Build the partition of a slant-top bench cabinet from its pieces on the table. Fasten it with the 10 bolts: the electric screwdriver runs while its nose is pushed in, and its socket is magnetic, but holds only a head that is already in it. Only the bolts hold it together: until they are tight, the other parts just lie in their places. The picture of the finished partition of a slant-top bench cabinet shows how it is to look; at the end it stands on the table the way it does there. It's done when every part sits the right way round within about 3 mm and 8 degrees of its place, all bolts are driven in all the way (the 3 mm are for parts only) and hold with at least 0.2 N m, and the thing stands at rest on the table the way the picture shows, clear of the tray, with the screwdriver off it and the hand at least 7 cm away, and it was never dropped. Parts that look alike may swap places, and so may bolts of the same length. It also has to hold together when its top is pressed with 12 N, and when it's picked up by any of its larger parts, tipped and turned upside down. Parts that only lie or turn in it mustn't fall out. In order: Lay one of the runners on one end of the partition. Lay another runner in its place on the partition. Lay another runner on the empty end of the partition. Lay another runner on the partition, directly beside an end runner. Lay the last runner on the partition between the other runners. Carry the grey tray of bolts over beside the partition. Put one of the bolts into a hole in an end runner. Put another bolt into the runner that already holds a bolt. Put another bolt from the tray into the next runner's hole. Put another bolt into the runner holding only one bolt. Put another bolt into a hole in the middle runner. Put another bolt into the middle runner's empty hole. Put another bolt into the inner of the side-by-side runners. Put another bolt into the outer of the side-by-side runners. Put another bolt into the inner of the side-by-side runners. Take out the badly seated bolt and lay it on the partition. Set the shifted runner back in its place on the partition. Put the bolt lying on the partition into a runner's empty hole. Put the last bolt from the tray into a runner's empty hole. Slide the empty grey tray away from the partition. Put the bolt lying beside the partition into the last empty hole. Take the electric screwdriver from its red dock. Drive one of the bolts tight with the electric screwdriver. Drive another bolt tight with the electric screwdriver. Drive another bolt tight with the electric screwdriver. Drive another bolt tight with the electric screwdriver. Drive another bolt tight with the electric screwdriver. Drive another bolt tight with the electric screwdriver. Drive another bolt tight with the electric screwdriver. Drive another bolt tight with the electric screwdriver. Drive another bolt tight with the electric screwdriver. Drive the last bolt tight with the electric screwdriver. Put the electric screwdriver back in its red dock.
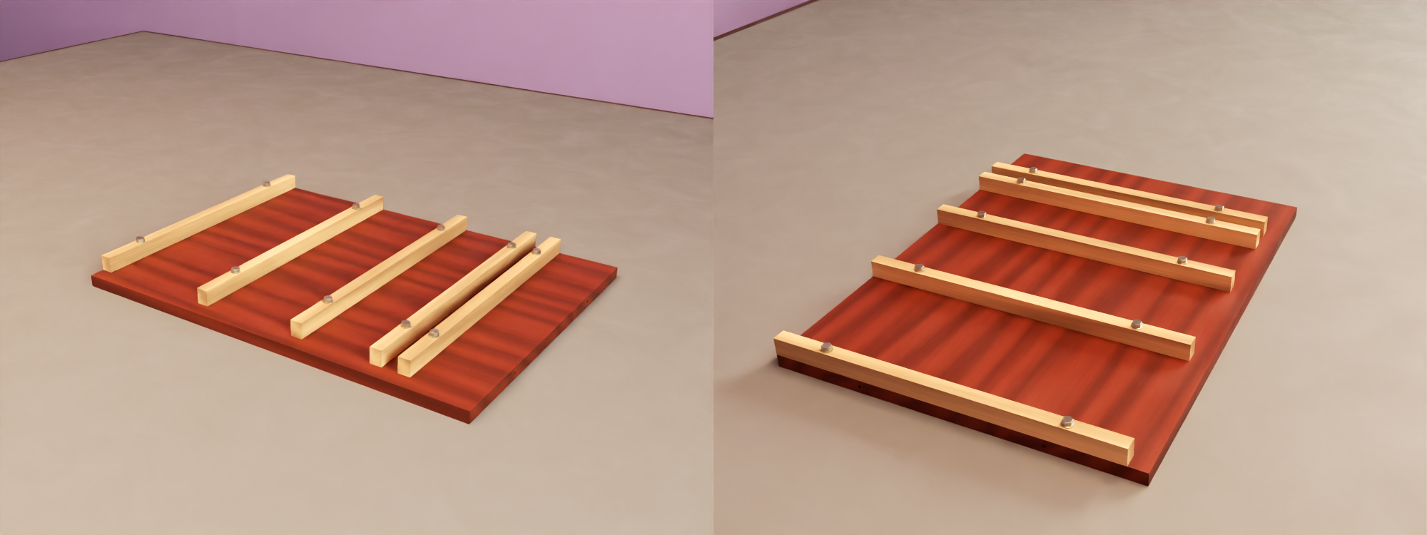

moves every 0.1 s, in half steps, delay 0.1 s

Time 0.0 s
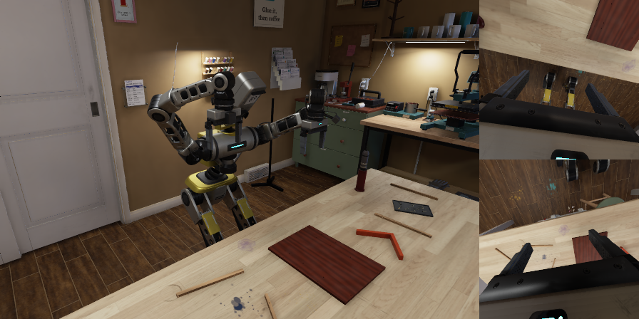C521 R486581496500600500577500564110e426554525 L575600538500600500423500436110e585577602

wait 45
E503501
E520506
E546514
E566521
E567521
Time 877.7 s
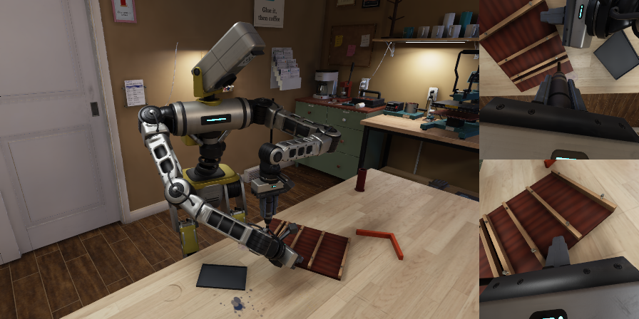C521 R550664450567562541554499416000e453609459 L524633467500600500409500458029e580580512

hold
hold
hold
hold
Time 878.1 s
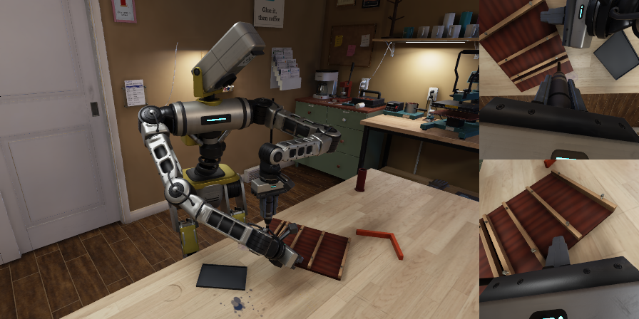C521 R550664450567562541554499416000e453609459 L524633467500600500409500458029e580580512

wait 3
L502508499
L502502499
L503492501
L504480503
L505468502
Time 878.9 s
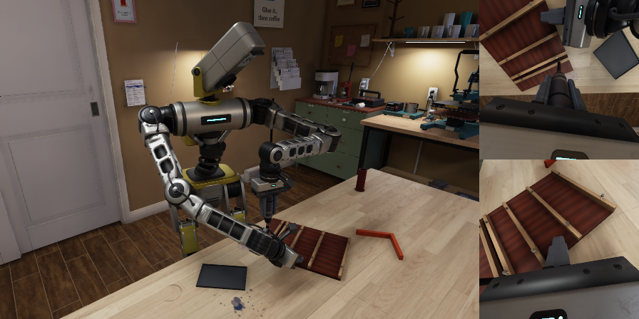C521 R550664450567562542554499416000e453609459 L524632467500600500409500458029e581580512

L507460496
L511470490
L519486484
L522498482
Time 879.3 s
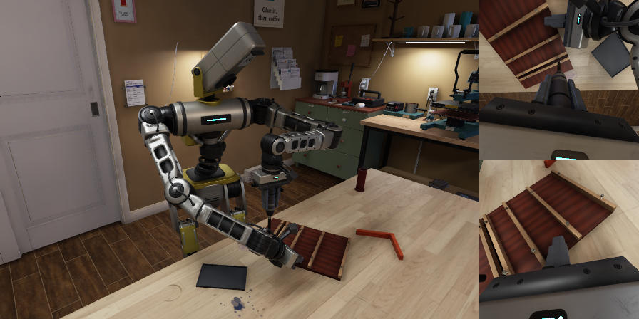C521 R550664450567562542554499416000e453609459 L526625466500600500409500458029e581576511

L521506483
L515508486
L507506492
hold
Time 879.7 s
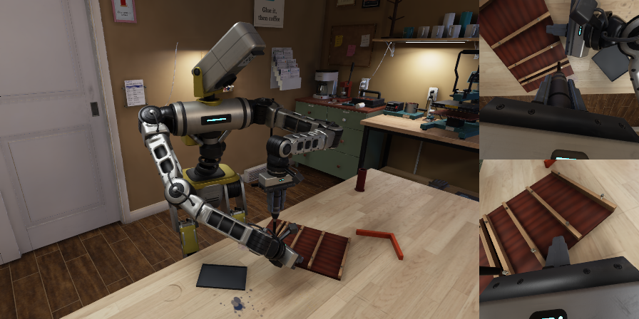C521 R550664450567562542554499416000e453609459 L530626463500600500409500458029e582576512

hold
hold
L502500499
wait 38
L498504501
L495508504
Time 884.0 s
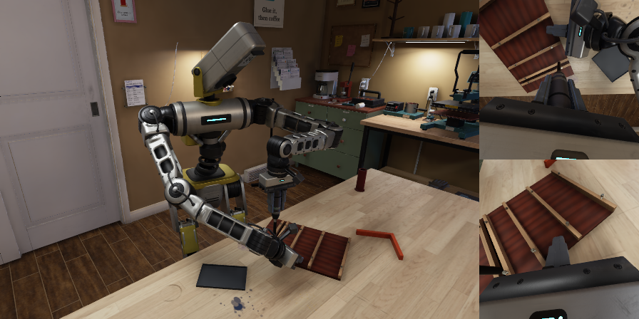C521 R550664450567562542554499416000e453609459 L529626463500600500409500458029e582576512

L495512507
L495512504
L497512504
L498510501
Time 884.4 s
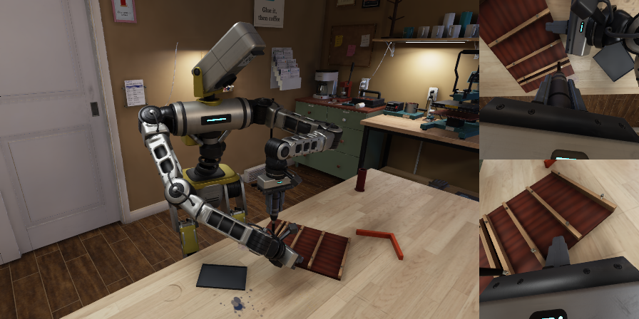C521 R550664450567562542554499416000e453609459 L528629465500600500409500458029e582578513

L500508500
L501508497
L501510497
L500510500
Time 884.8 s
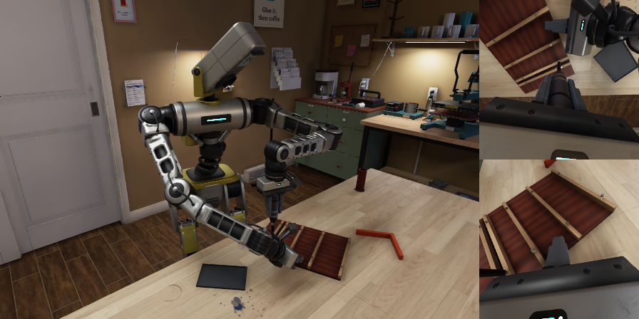C521 R550664450567562541554499416000e453609459 L528630464500600500409500458029e582578512

L500514500
L500516500
L502514499
L502514499
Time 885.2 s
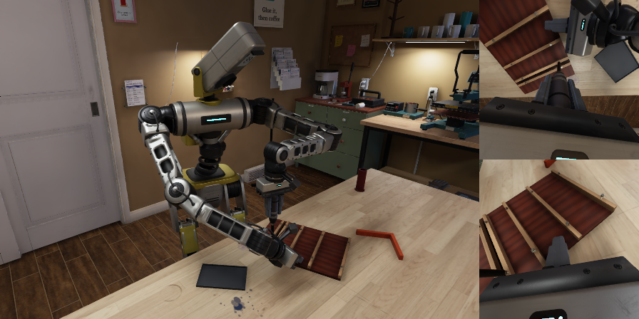C521 R550664450567562541554498416000e453609459 L528631465500600500409501458029e581579512

hold
hold
L502514499
hold
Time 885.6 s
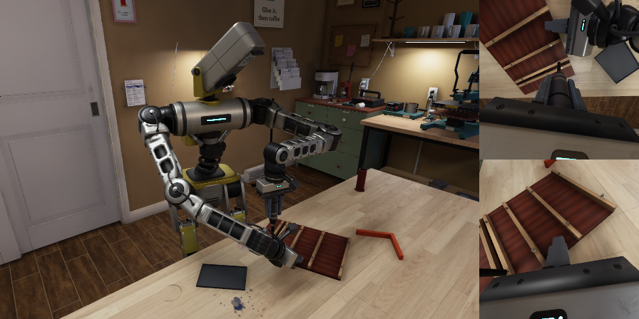C521 R550664450567562541554499416000e453609459 L528631465501600500409501458029e581579512

hold
hold
hold
hold
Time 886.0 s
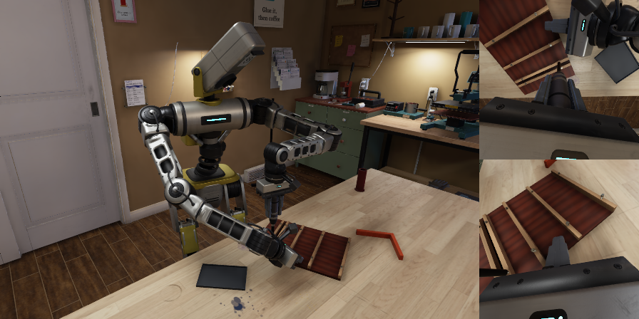C521 R550664450567562541554499416000e453609459 L528632464501600500409501458029e581579512

hold
hold
hold
hold
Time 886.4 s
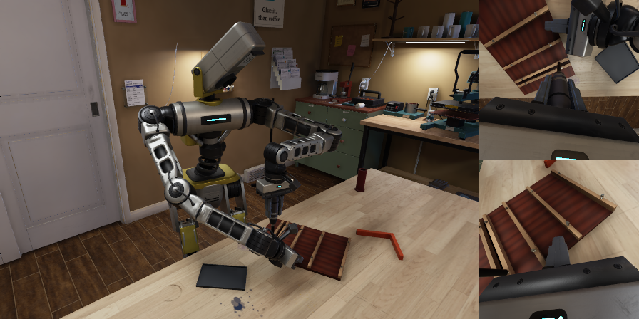C521 R550664450567562541554499416000e453609459 L528632464501600500409501458029e581579512

hold
hold
hold
hold
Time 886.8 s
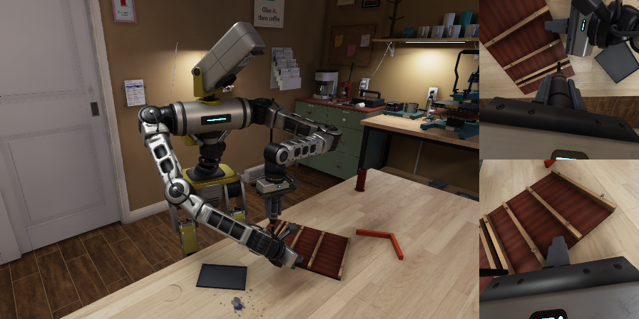C521 R550664450567562541554499416000e453609459 L528632464501600500409501458029e581579512

L502510499
hold
L502510499
hold
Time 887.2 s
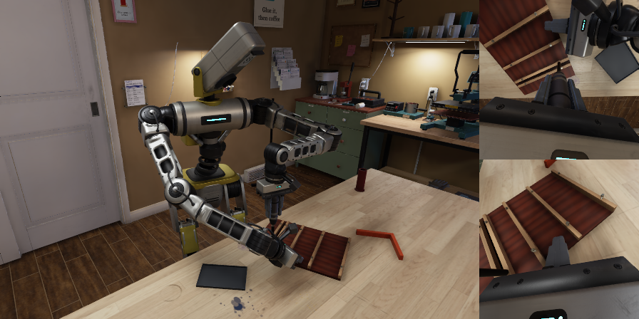C521 R550664450567562541554499416000e453609459 L528632464501600500409501458029e581579513

hold
hold
L502510499
hold
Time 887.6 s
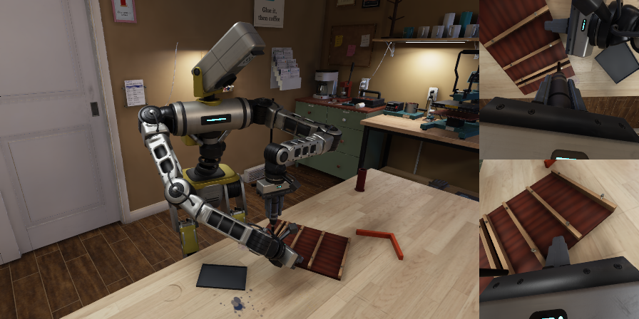C521 R550664450567562541554499416000e453609459 L528632464501600500409500458029e581579513

L501512497
hold
L499510498
hold
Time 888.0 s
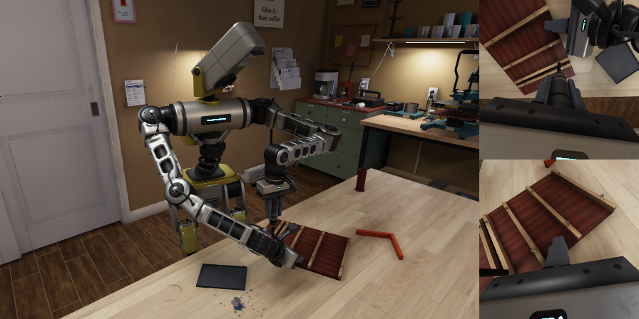C521 R550664450567562541554499416000e453609459 L528632464501600500409501458029e581579512

L500508500
hold
hold
L500510500
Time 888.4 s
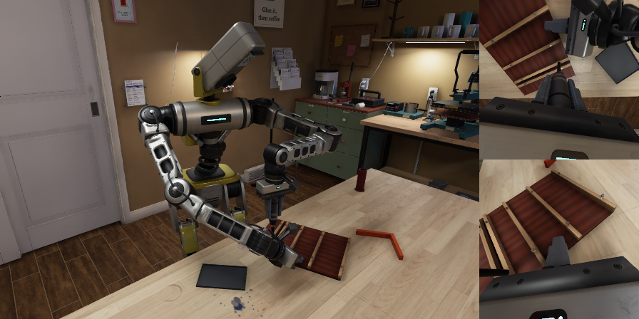C521 R550664450567562541554499416000e453609459 L528632464501600500409501458029e581579512

hold
L500510500
hold
L500510500
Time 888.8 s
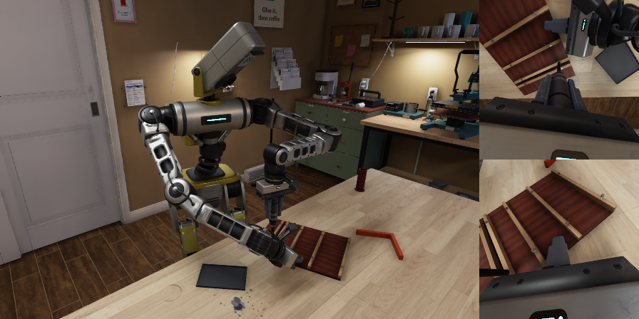C521 R550664450567562541554499416000e453609459 L528632465501600500409501458029e581579512

hold
hold
L502510499
hold
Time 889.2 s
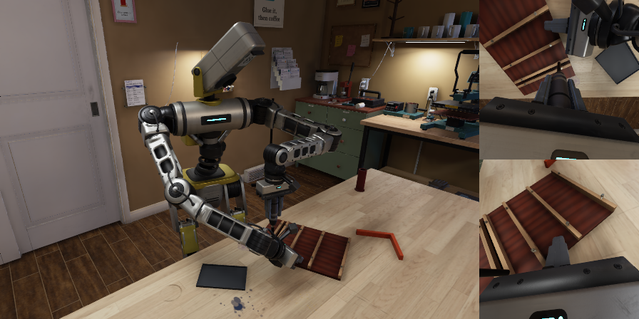C521 R550664450567562542554499416000e453609459 L528633465501600500409501458029e581579513

hold
hold
hold
hold
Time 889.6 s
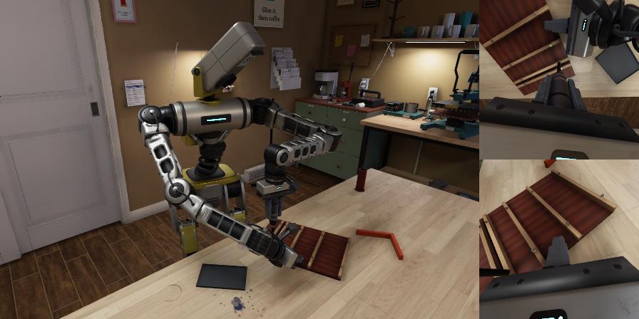C521 R550664450567562541554499416000e453609459 L528633465501600500409501458029e581580513

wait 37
L501504497
L501496497
L502482499
L504470498
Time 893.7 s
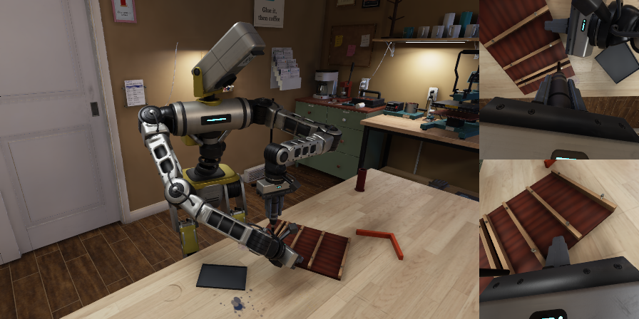C521 R550664450567562542554499416000e453609459 L528631464500600500409500458029e582579513

L507458496
L515466490
L529478481
L540490473
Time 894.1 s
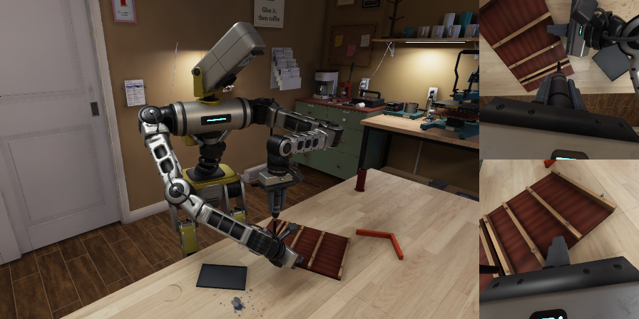C521 R550664450567562542554499416000e453609459 L531624463500600500409500458029e583575513

L549500469
L549508469
L538508477
L523506484
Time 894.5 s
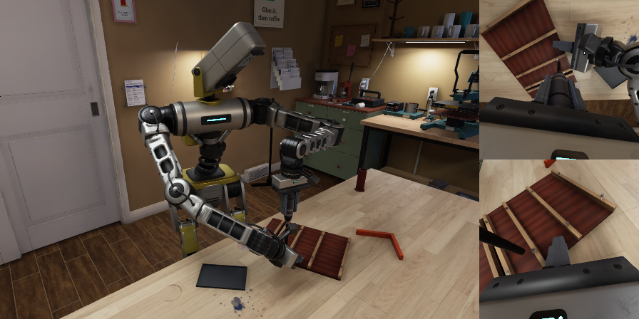C521 R550664450567562542554499416000e453609459 L540625457500600500409500458029e584575514

L512502492
hold
hold
hold
hold
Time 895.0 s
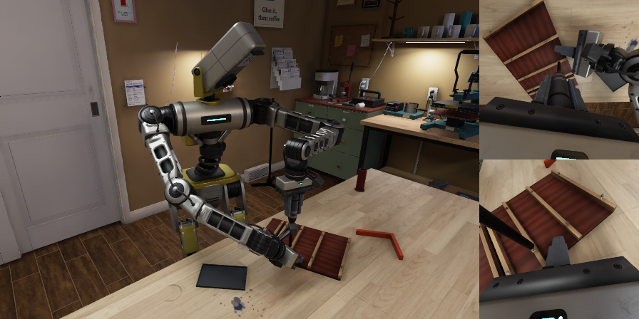C521 R550664450567562542554499416000e453609459 L542625456500600500409500458029e584575515

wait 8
L500504500
L499508503
L498512505
L497516508
L499516507
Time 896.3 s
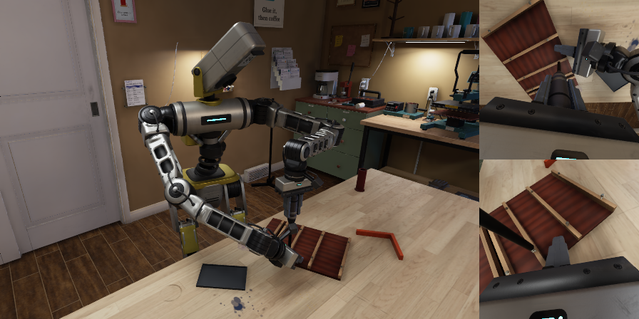C521 R550664450567562542554499416000e453609459 L542626457500600500409500458029e584575515

L501512502
L501510497
L501508497
L501508497
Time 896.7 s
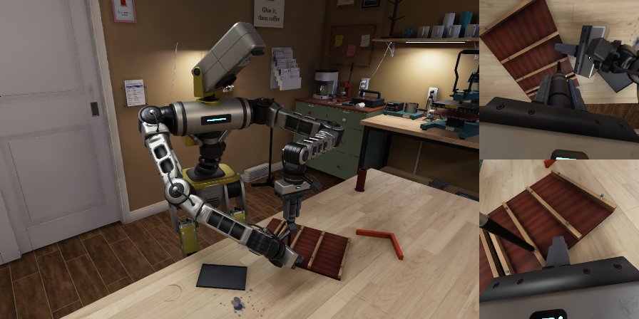C521 R550664450567562542554499416000e453609459 L541629458500600500409500458029e584577516

L503510496
L503514496
L501518497
L500516500
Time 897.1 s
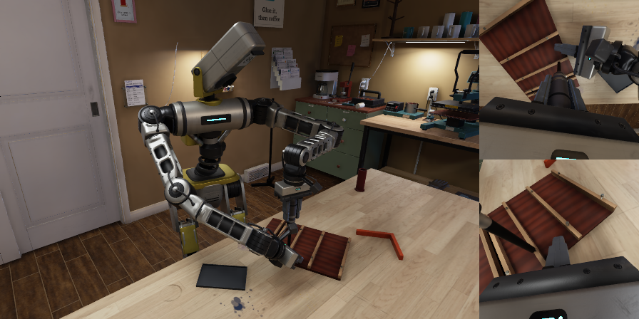C521 R550664450567562541554499416000e453609459 L542631457500600500409500458029e584577515

L500514500
hold
hold
L502510499
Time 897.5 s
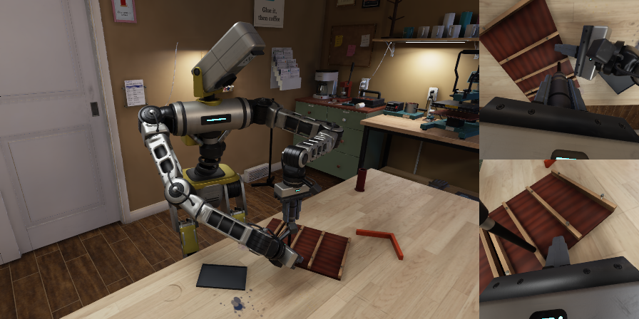C521 R550664450567562541554498416000e453609459 L541631457501600500409501458029e584577515

hold
hold
hold
hold
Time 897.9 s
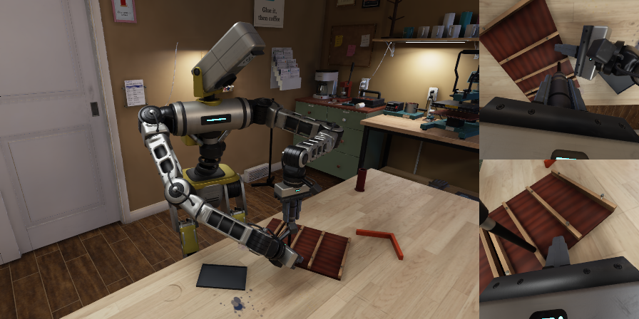C521 R550664450567562541554498416000e453609459 L542631458501600500409501458029e584577515

hold
L502512499
hold
hold
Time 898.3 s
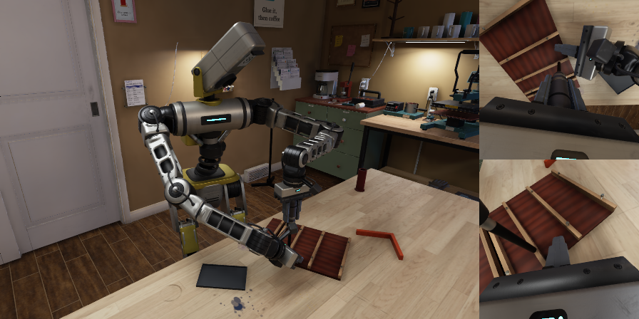C521 R550664450567562541554498416000e453609459 L542632458501600500409501458029e584578515

hold
hold
hold
hold
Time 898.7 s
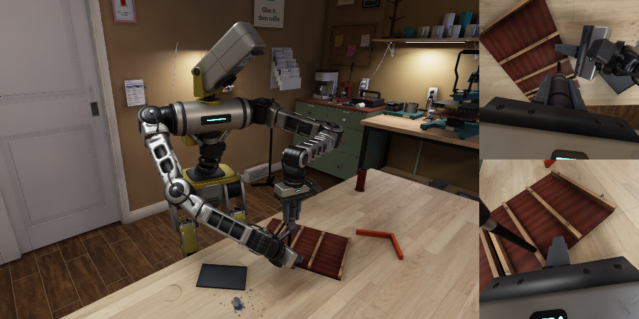C521 R550664450567562541554499416000e453609459 L542632458500600500409501458029e584578515

hold
hold
L502512499
hold
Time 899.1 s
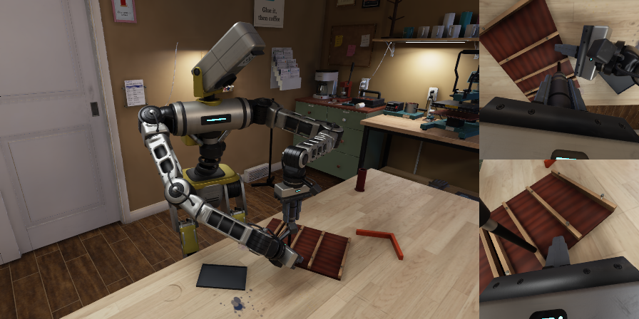C521 R550664450567562541554499416000e453609459 L542632458500600500409501458029e584578516

L502512499
L502512499
hold
hold
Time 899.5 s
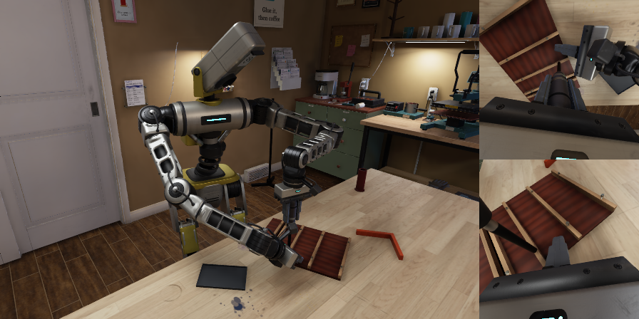C521 R550664450567562541554498416000e453609459 L542632458500600500409500458029e584578516

hold
hold
hold
L500510500
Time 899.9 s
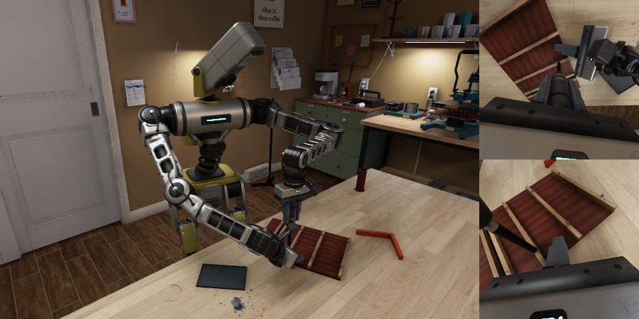C521 R550664450567562541554499416000e453609459 L542632458500600500409500458029e584578516

hold
L500512500
hold
hold
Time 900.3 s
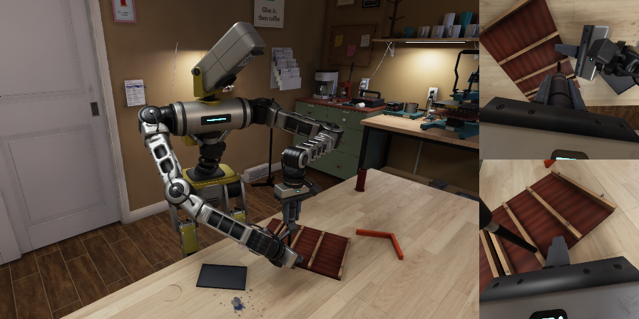C521 R550664450567562541554499416000e453609459 L541632458501600500409501458029e584578516

hold
hold
hold
L502512499
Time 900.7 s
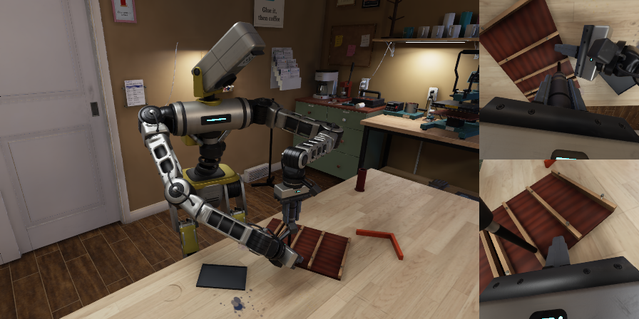C521 R550664450567562541554499416000e453609459 L541632458501600500409501458029e584578516

hold
hold
hold
hold
